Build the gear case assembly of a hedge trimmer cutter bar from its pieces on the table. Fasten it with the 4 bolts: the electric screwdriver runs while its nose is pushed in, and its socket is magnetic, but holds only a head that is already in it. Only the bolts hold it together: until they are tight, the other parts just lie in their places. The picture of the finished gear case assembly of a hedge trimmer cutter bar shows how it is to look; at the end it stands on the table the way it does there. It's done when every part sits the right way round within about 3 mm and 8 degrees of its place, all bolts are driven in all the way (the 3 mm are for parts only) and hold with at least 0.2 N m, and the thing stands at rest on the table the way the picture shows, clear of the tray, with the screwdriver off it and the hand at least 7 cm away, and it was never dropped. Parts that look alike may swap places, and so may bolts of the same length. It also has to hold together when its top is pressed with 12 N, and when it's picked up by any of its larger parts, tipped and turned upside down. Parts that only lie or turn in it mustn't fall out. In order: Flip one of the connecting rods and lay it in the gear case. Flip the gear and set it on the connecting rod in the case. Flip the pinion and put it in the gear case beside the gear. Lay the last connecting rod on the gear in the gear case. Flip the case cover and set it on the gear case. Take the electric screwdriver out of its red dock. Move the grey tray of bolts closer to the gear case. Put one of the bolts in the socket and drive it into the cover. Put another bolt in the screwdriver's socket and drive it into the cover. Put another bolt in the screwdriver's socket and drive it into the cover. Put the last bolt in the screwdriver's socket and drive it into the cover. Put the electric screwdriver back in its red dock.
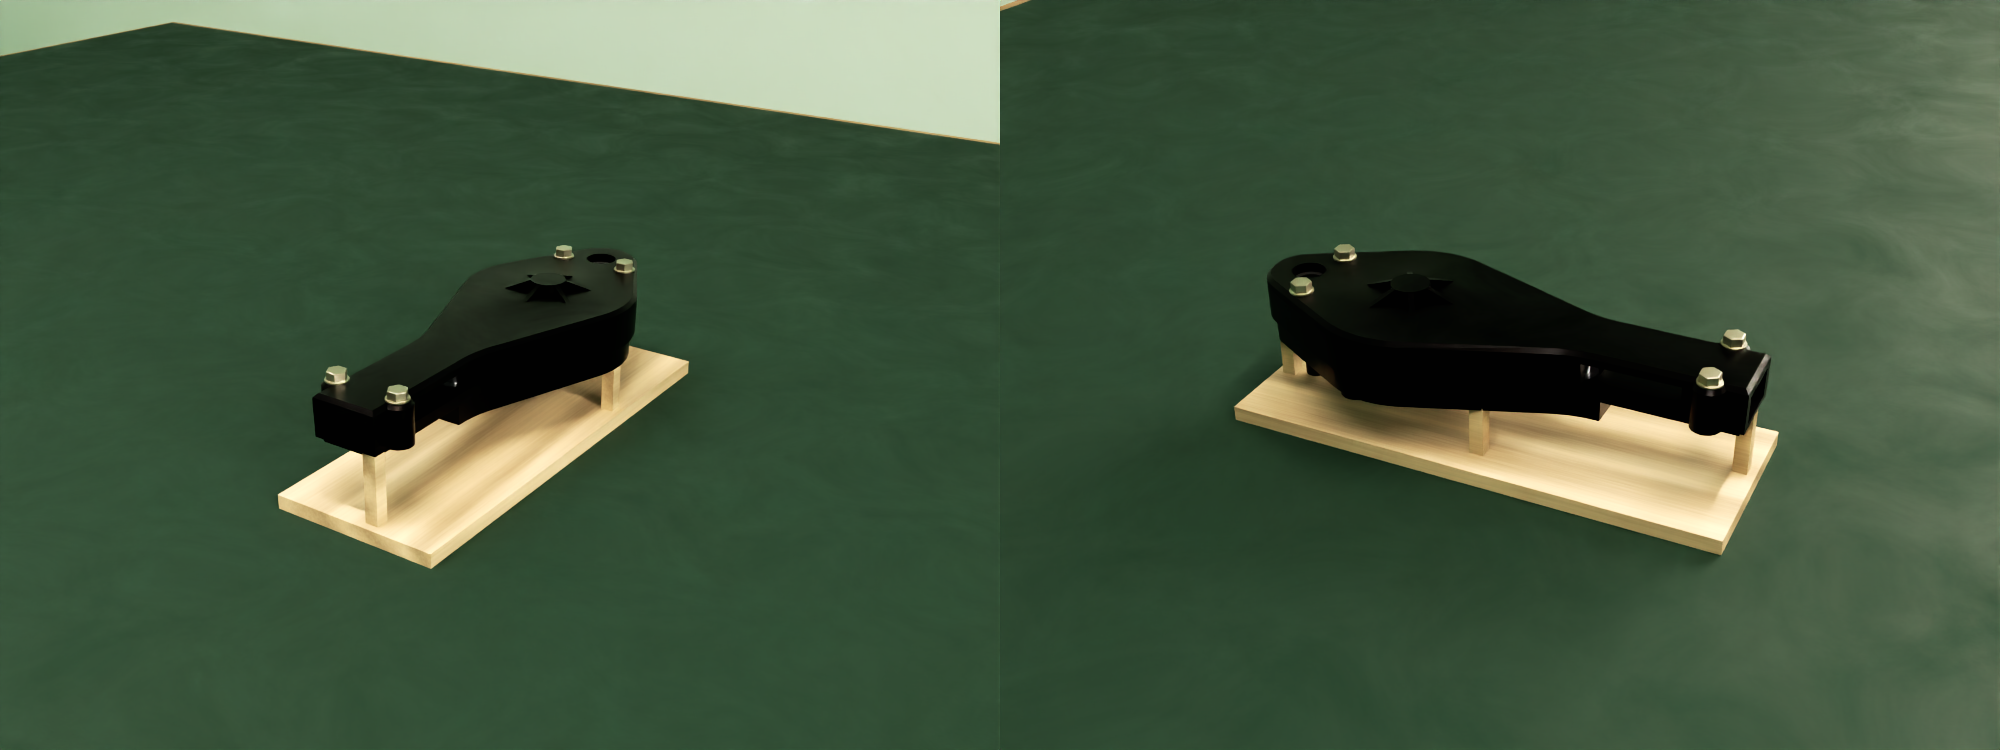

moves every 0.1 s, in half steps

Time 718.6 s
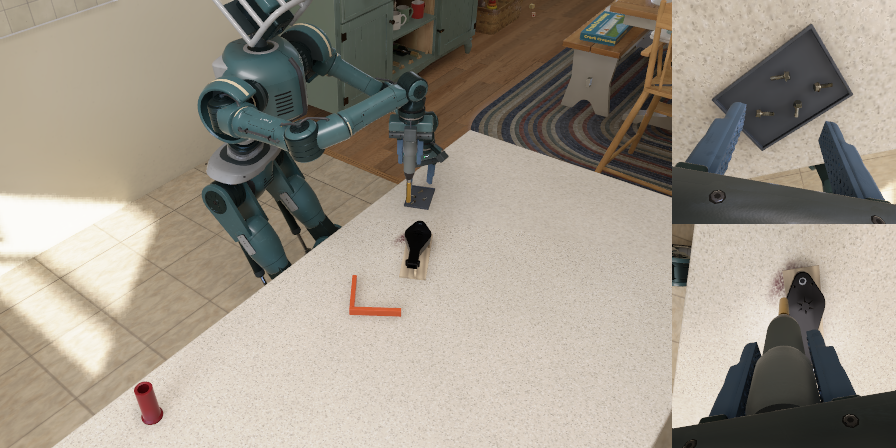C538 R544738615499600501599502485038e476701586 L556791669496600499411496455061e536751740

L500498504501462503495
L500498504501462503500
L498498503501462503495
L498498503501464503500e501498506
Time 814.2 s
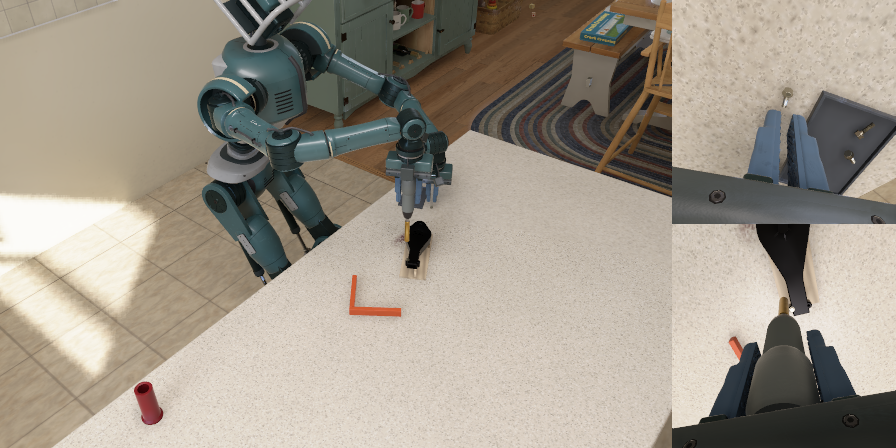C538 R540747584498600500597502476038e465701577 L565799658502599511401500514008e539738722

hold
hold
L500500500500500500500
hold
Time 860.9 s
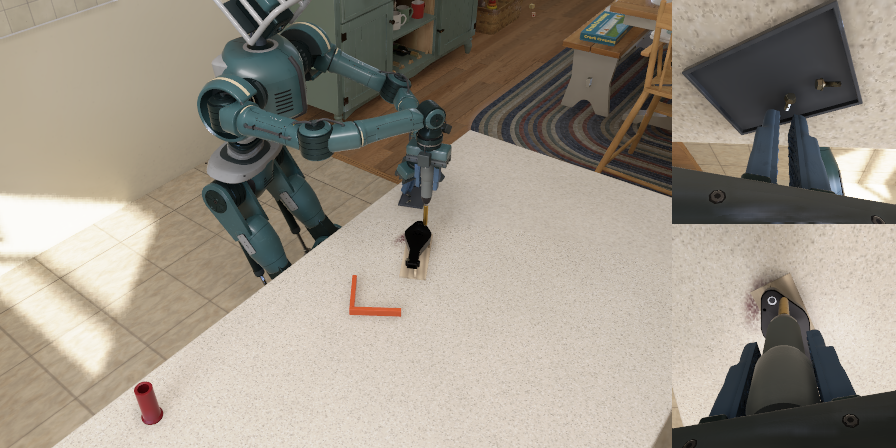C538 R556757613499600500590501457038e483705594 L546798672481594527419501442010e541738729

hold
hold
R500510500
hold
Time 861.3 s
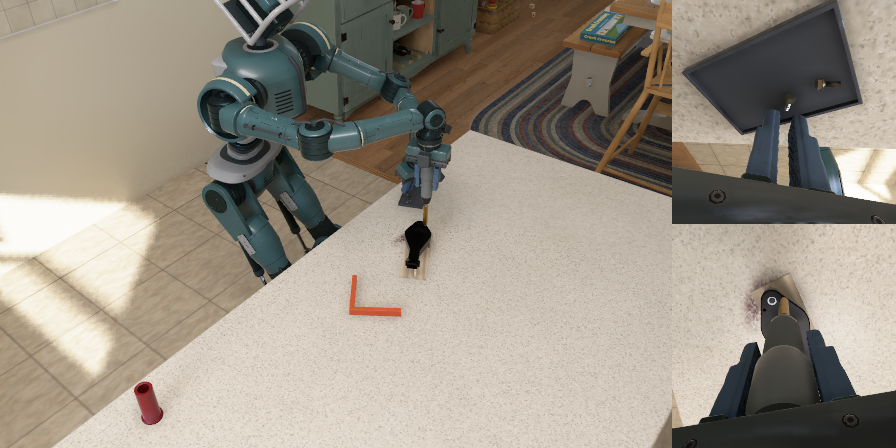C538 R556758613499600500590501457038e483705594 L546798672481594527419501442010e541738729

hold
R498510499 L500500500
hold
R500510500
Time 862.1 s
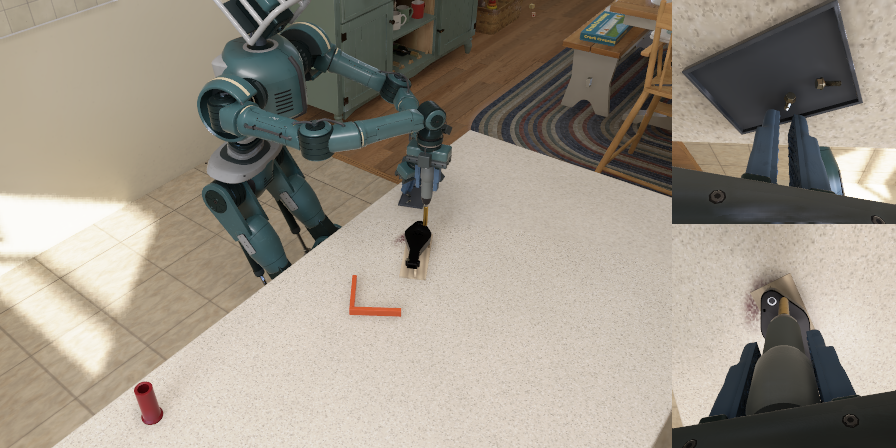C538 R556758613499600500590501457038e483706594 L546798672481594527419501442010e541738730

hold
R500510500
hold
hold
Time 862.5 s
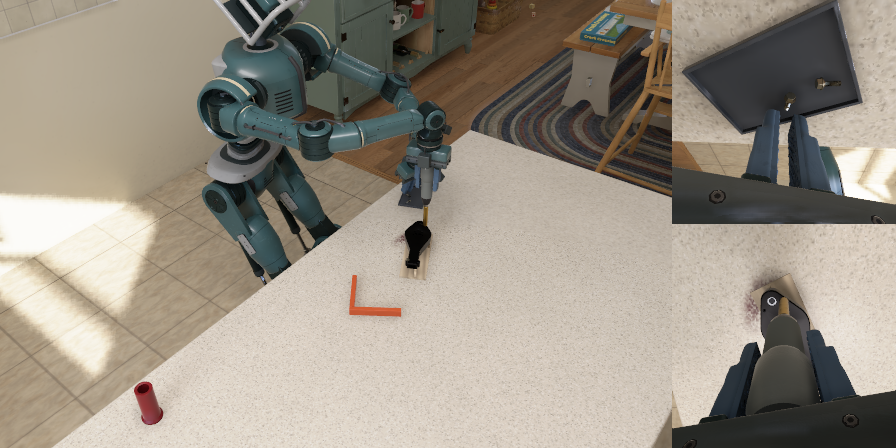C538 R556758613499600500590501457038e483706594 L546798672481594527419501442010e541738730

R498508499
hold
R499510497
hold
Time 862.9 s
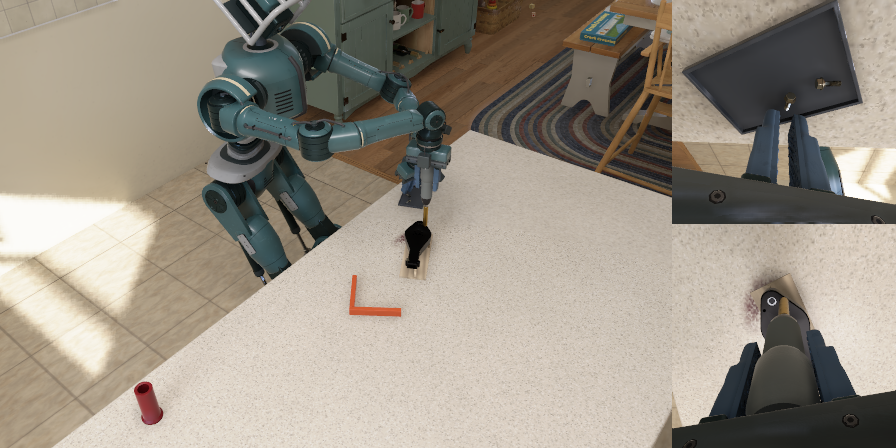C538 R556758613499600500590501457038e483706594 L546798672481594527419501442010e541738730

hold
hold
hold
R498510499
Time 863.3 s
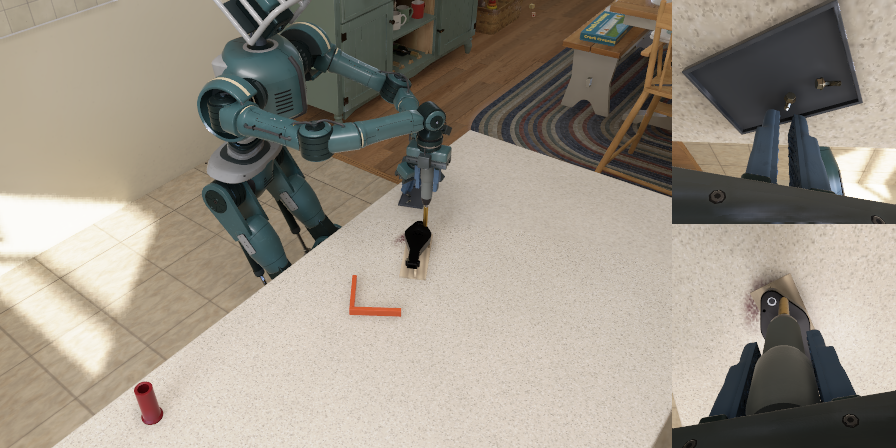C538 R556758613499600500590501457038e483706594 L546798672481594527419501442010e541738730

hold
hold
hold
hold
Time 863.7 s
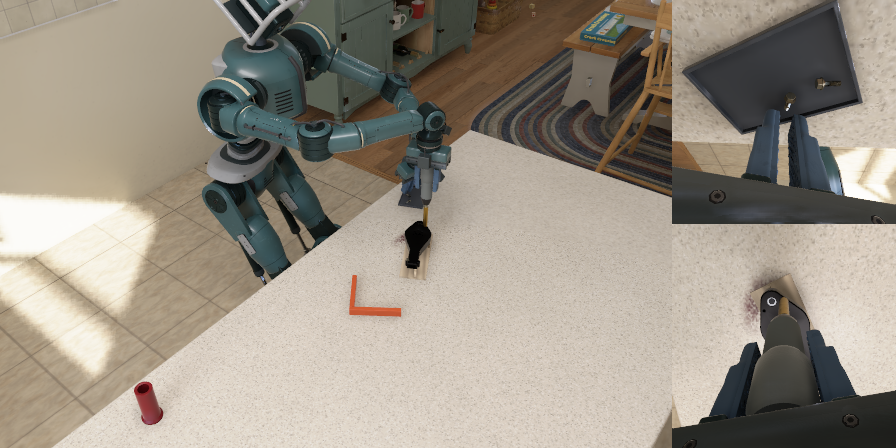C538 R556759613499600500590501457038e483706594 L546798672481594527419501442010e541738729

hold
hold
hold
hold
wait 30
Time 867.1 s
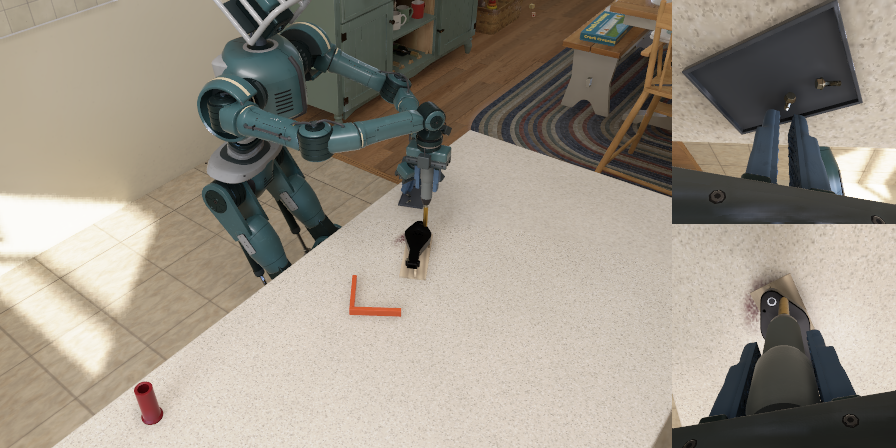C538 R556759613499600500590501457038e482706594 L546798672481594527419501442010e541738729

hold
hold
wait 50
R498506499 L501502498
R500496500 L502508497
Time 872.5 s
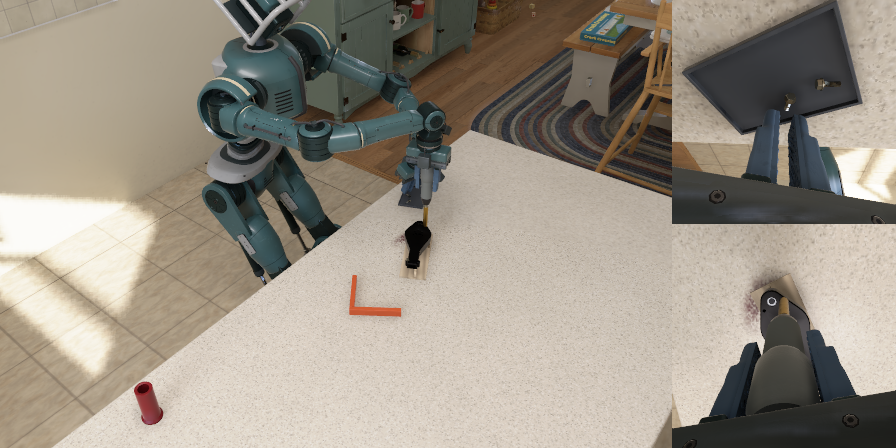C538 R556758613499600500590501457038e482706593 L546798672481594527419501442010e541738729

R500480500 L503512495502500501500
R500458500 L502514497
R500436500 L500512500
R499442502
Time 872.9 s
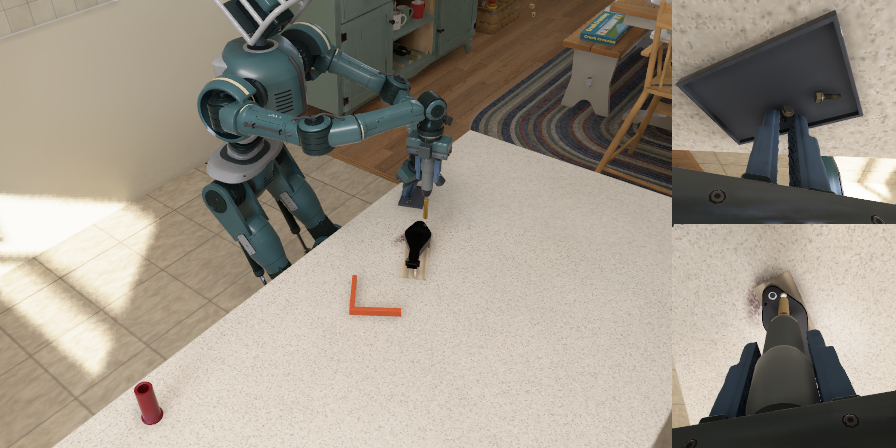C538 R556750613499600500590501457038e483702594 L546801671481594528419501442010e540739728

R499462502
R500480500 L500500500
hold
hold
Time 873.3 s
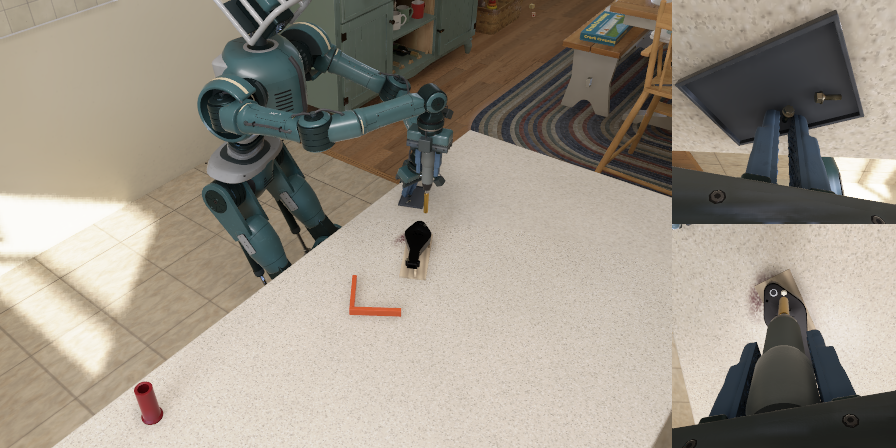C538 R556746613499600500590501457038e483700595 L546801671481594528419501442010e540739728

L500500500500500500490
hold
hold
hold
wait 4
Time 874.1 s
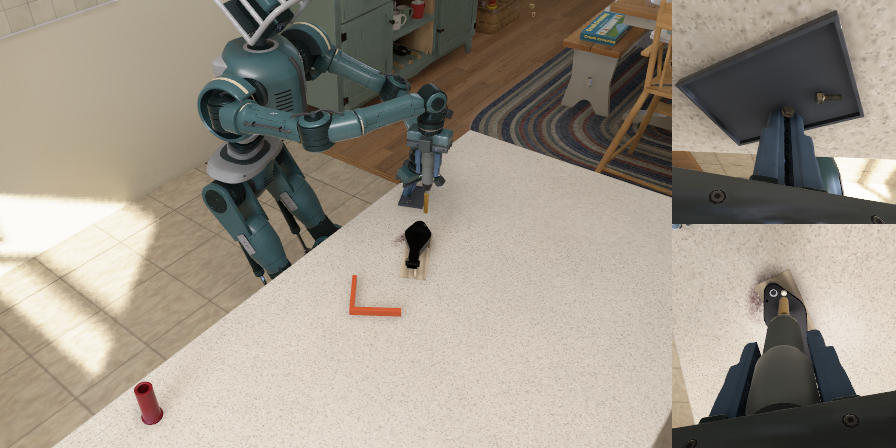C538 R556746613499600500590501457038e483700595 L546801671481594528419501442003e540739728

hold
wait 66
L500494500
R496496502 L499482502
R495494504 L498468496496500500500
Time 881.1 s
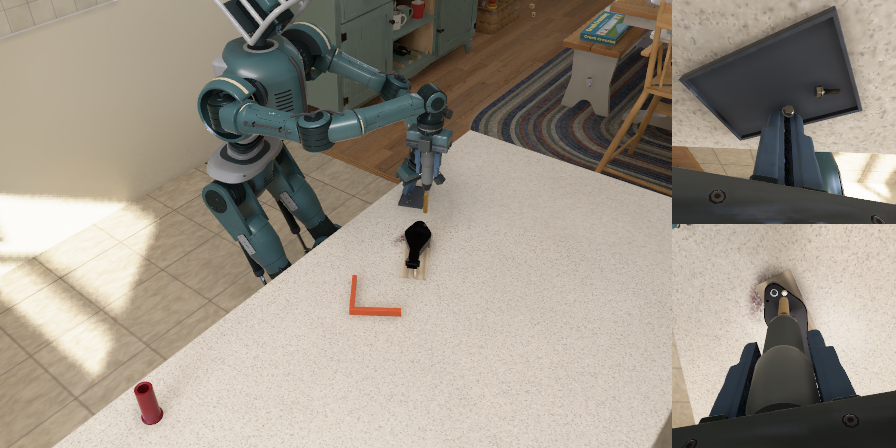C538 R555746614499600500590501457038e483700595 L546799671481594528419501442003e541739728

R493494503 L499454487489504498500
R492492505 L499452478481508497500
R490490508 L496466469473512497500
R488486511500502500500 L492484467466512498500
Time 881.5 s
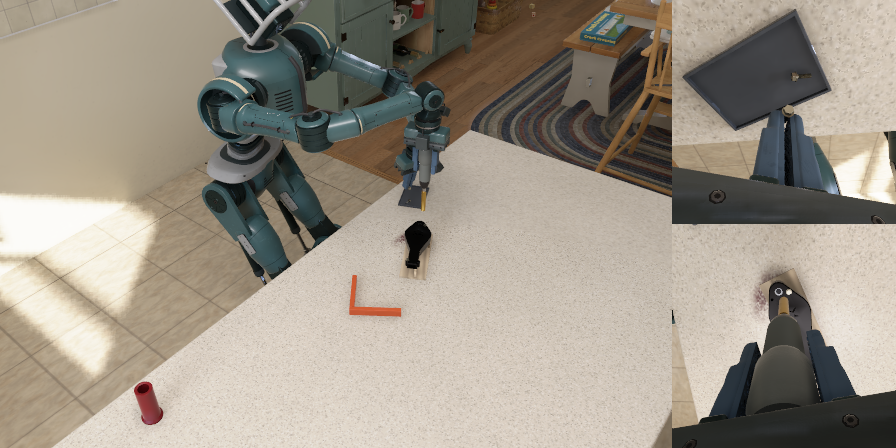C538 R554745614499600500590501457038e482699594 L546791667484597517416495446003e542736732

R485486512 L494492465464514496500
R484484514 L494492465464514496500
R482482517500502500500 L490492463464514496500
R479480518 L489492465463512495500
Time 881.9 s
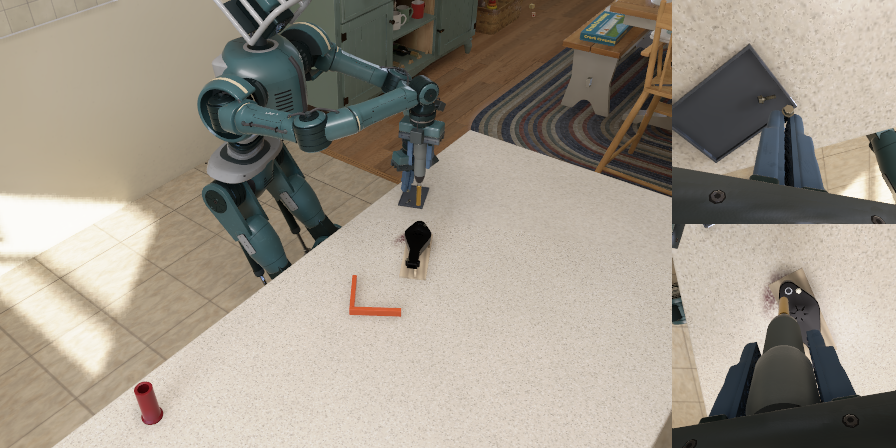C538 R550742618499600500589501455038e481698592 L544789659487599490410484459003e542738738

R479478518 L490492463464512494500
R479480518500502500500 L493490462465512492500
R479480518 L493490462465514492500
R478482519 L492490464463514491500
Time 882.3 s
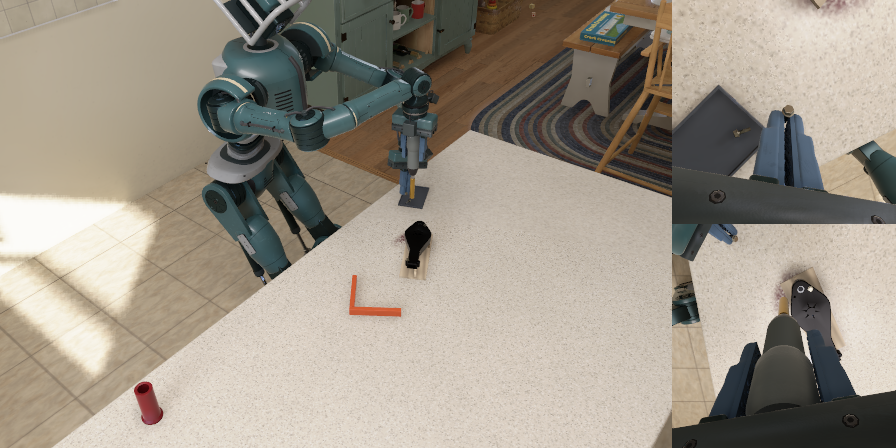C538 R546738622499600499589501454038e479696590 L542788651490594466406480472003e541741743

R478482519502502501500 L491490466464512489500
R479484518e493486496 L491490466465510488500
R482486517500502500500 L492488464465510488500
R482492517 L492488464466510486500
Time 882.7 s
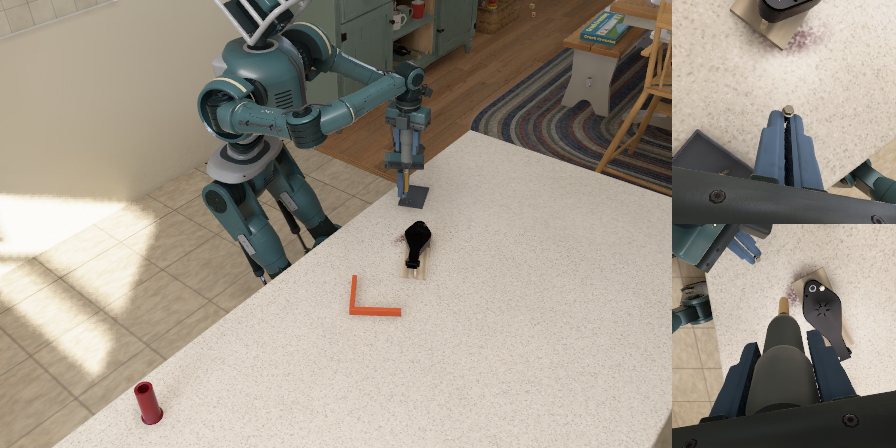C538 R542736625499600500588501453038e478694589 L540786645494585447403482483003e539745748

R483496515 L492488464466510486500
R485500512500502500500 L492490464466510486500
R489504510 L494488465465510485500
R491510506 L494488465466510483500
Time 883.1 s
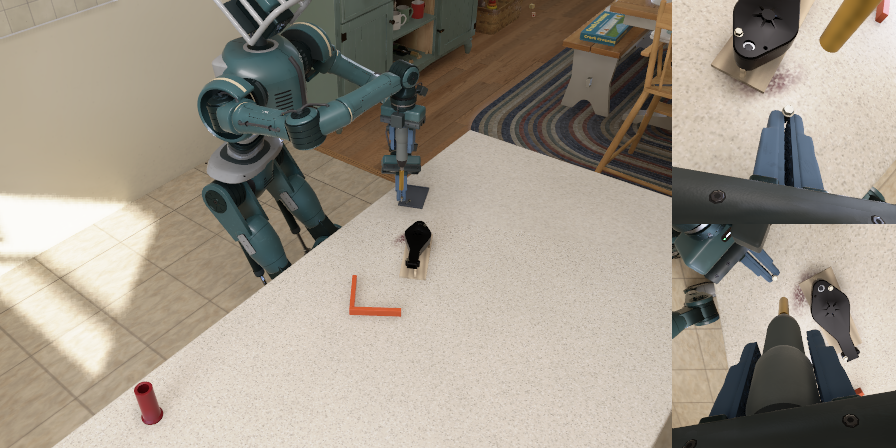C538 R539736628499600500588501452038e477694588 L539784637497570428401490494003e536750751

R496514502 L494486468467508484500
R497516501 L494488472471508486500
R497516501 L494490480478506491500
R497514501 L494494487485504493500
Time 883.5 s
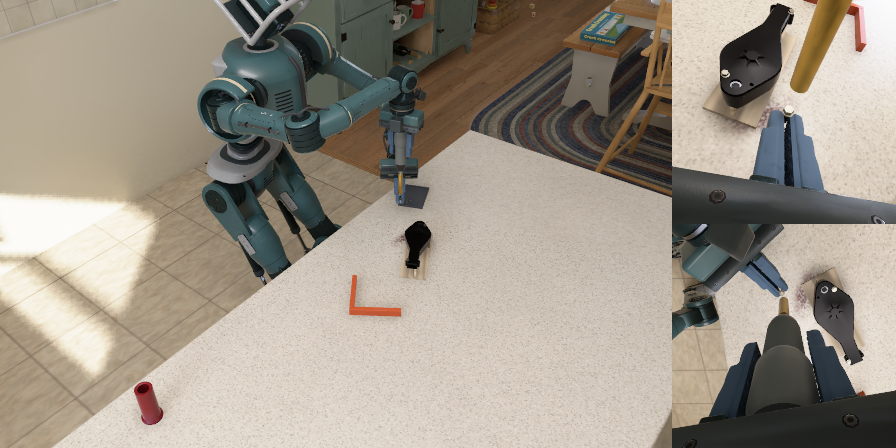C538 R538740628499600500588501452038e476696588 L538781631499552415400500501003e533754752

R500510500
R500506500
R500504500
R500502500 L500500500
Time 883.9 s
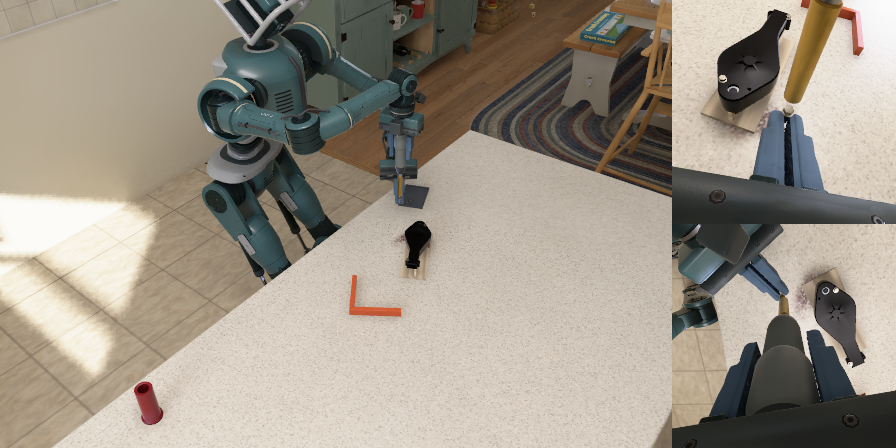C538 R538742628499600500588501452038e476697587 L537781631499551414400501502003e532754752

hold
R500498500 L500498500
R500498500 L500498500
hold
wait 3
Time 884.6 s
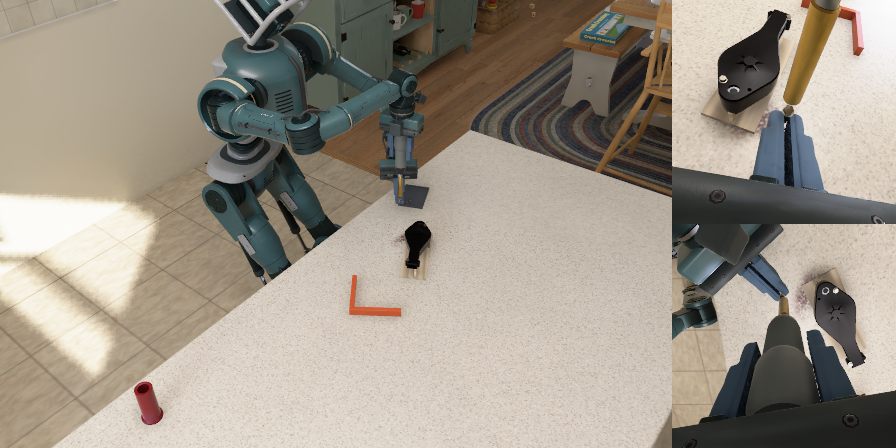C538 R538742628499600500588501452038e476697587 L538781631499551414400501501003e532754752

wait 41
R500502504
R498504506
R500508504
R501506503
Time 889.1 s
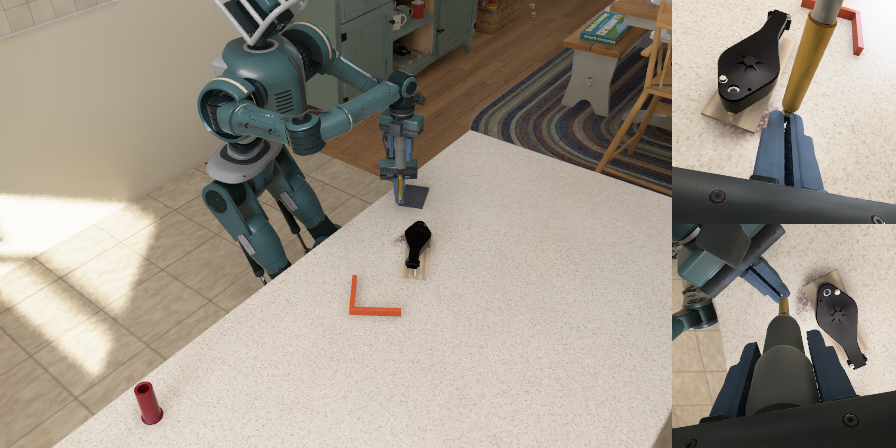C538 R538743629499600500588501452038e477697588 L538781631499551414400501501003e532754752

R502504501
hold
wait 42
R497498501
R497500501
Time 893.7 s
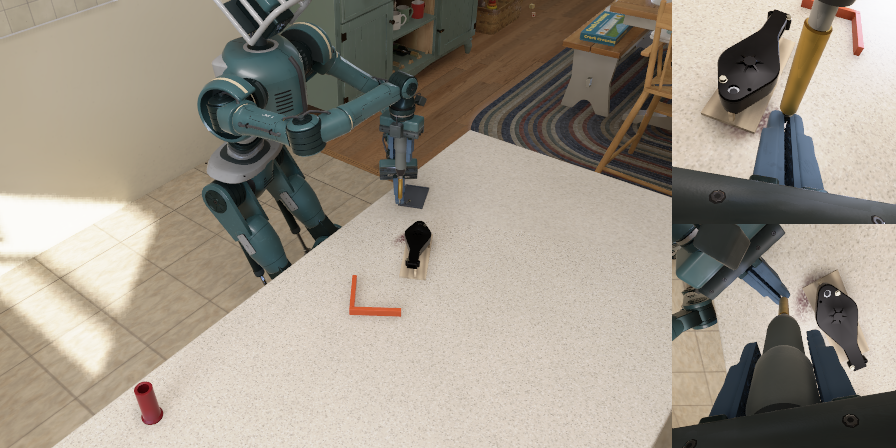C538 R539744629499600500588501452038e477698588 L538781631499551414400501501003e532754752

R498504499
R498506499
hold
hold
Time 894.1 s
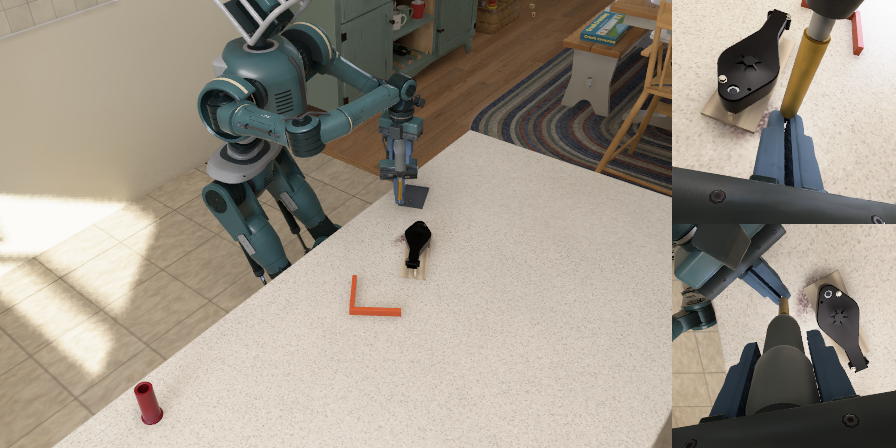C538 R538745629499600500588501452038e476698587 L537781631499551414400500502003e532754752

R500498500
hold
hold
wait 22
L500500500500500500515
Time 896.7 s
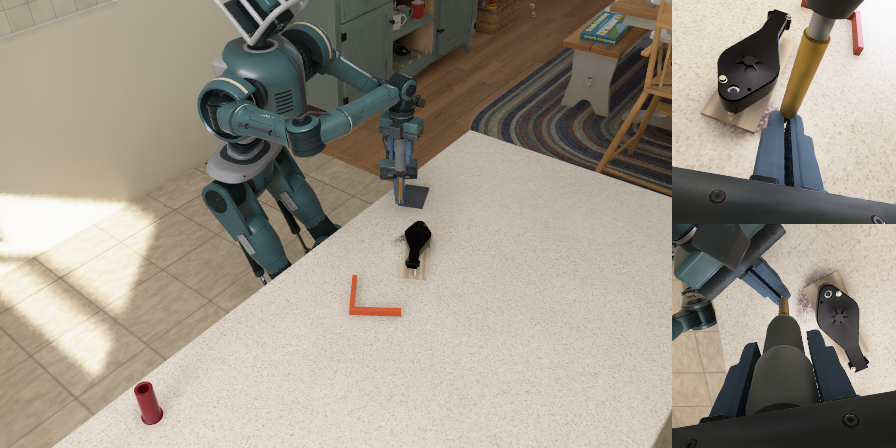C538 R538745629499600500588501452038e476698587 L537781631499551414400500502003e532754752

L500500500500500500510
hold
hold
R500492500 L501498503
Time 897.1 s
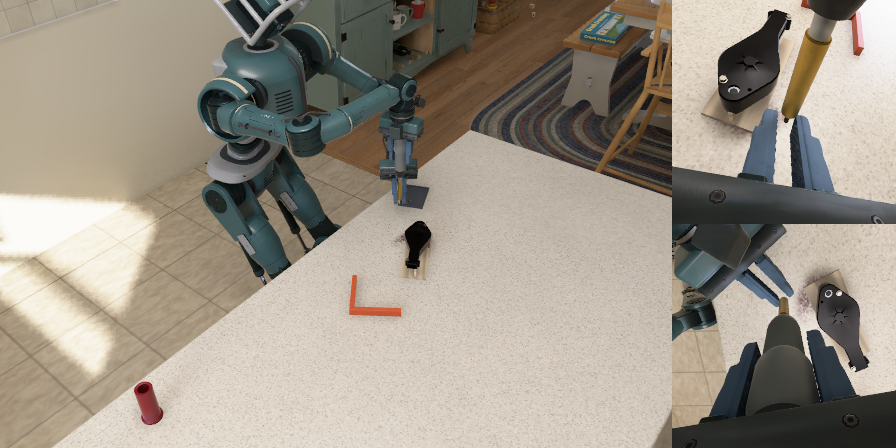C538 R538745629499600500588501452038e477698587 L538781631499551414400500502013e532754752

R500482500 L499496509
R501474487 L502488515
R506474461 L504480519502498501500
R509480433 L511478505506494502497
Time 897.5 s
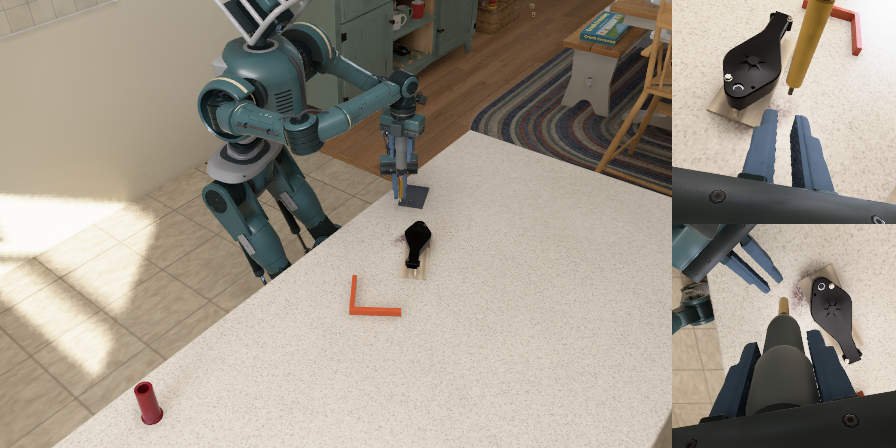C538 R539741624499600500588501452038e476697587 L538778634500552415400500500013e533753755

R516492415 L515486469512492500506
R518502407 L520496439515490502504
R516506406 L520500430515488502500
R515504408 L520502430513488501500
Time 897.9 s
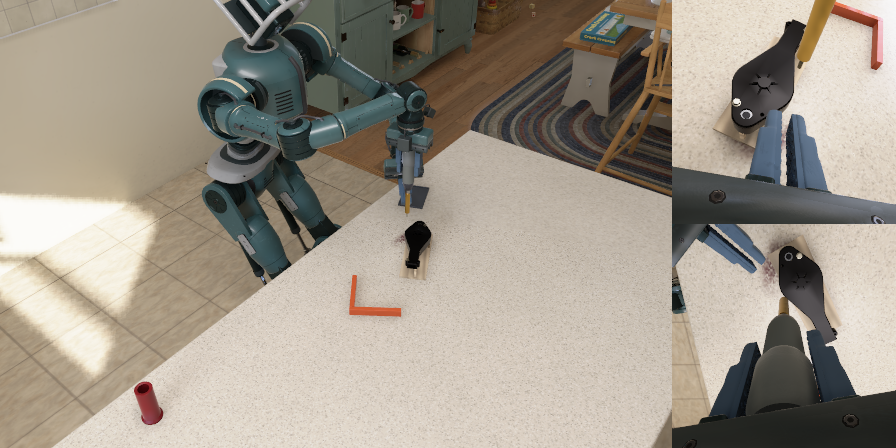C538 R542741607498600500588501452038e472697583 L542777624504559420400499494006e535752742

R515502408 L519500429514488500500
R513504409 L519502429516488501494
R512506410 L518506431513490501500
R512510418 L514514440511492502500
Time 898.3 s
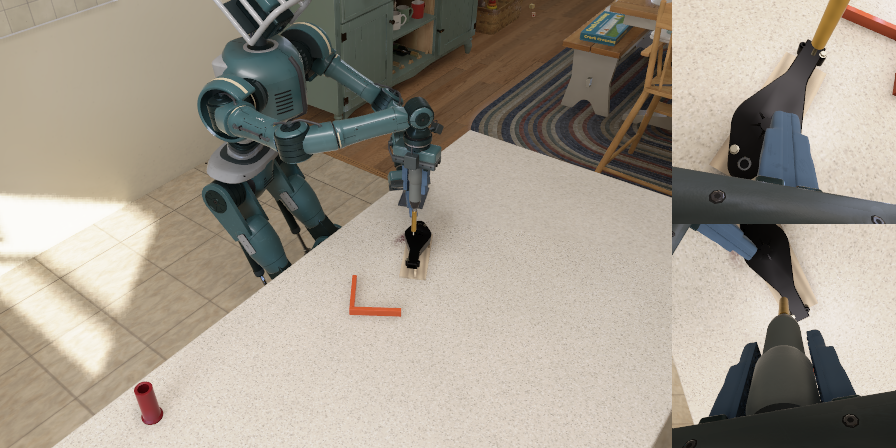C538 R545743586499600500588501452038e470698581 L546778607510568427401499486000e534748723

R513518428 L508524453507494500500
R510526443 L505530465
R506534464 L504534474501498498500
R503538481 L502530482
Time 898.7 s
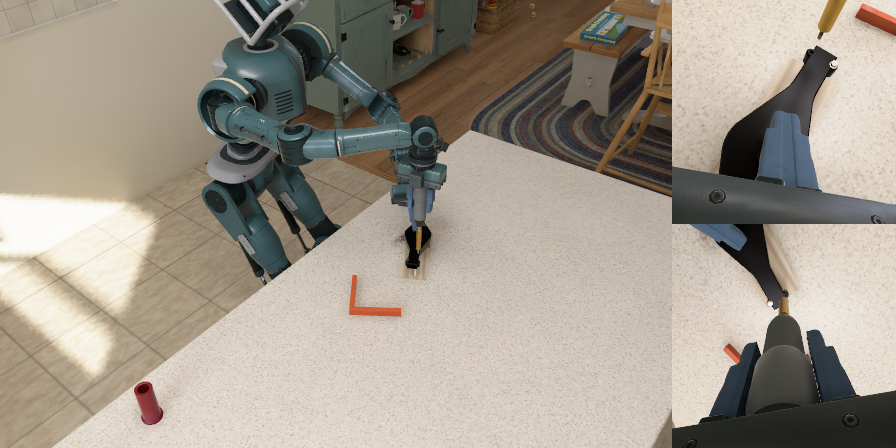C538 R547748575499600500588501452038e471701582 L547783601511570430401500484000e531747713

R500534493 L500522488
R499520497 L502514494
hold
R500500500 L500502500
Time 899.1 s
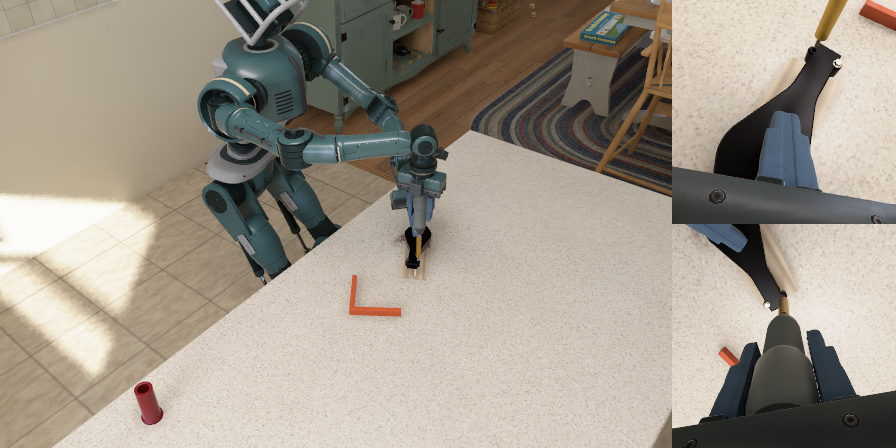C538 R547753574499600500588501452038e471703581 L547787599512570430401500483000e529748711

hold
hold
hold
hold
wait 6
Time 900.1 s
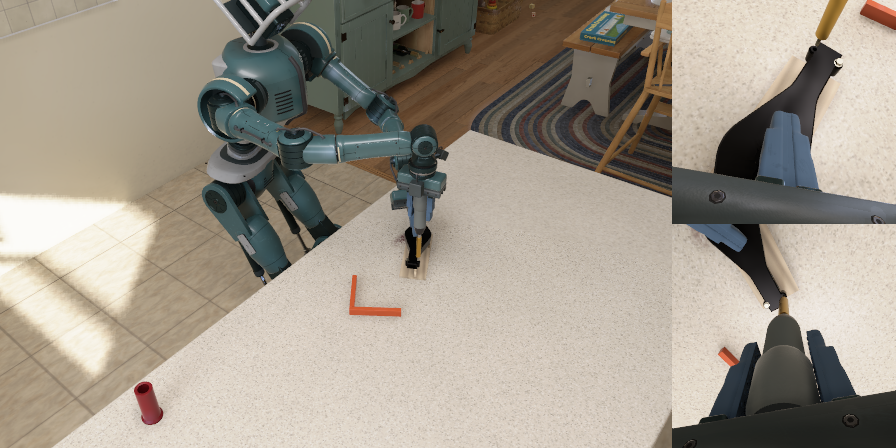C538 R547753574499600500588501452038e471703581 L547787599512570430401500483000e529748711

hold
hold
hold
hold
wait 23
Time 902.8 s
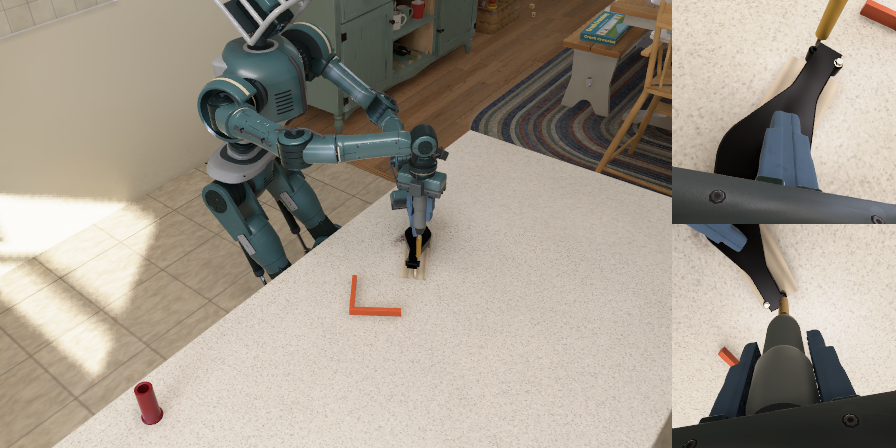C538 R547753574499600500588501452038e471703581 L547787599512570430401500483000e529748711

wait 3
R499498502
R500502504
R500504504
hold
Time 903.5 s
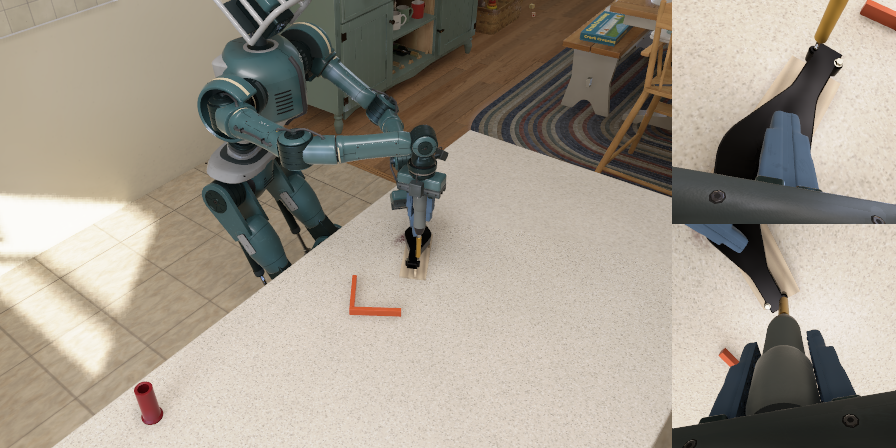C538 R547754575499600500588501452038e471704581 L547787599512570430401500483000e529748711

hold
hold
hold
hold
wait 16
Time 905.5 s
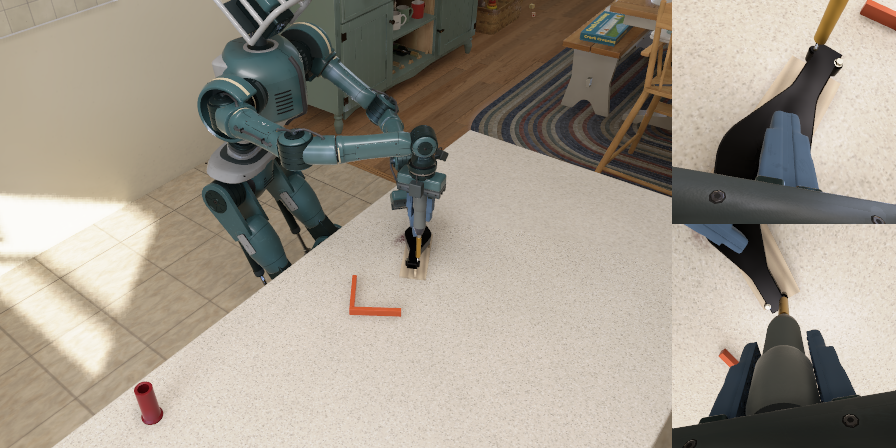C538 R547754575499600500588501452038e471704581 L547787599512570430401500483000e529748711

hold
hold
hold
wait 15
R500498500
